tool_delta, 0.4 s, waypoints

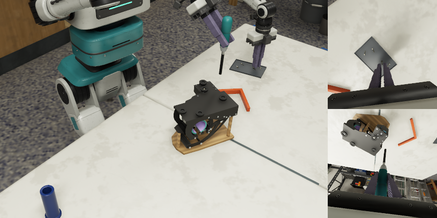R 222 636 1153, 57 71 -41, 58 1 81, 29. L 433 937 1489, 0 100 -1, 87 0 49, 8. Base. Camera 971, 1 63 78, 100 -2 0

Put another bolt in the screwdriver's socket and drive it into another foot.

R490524501489499490471 L500500500500500500501 B500500500
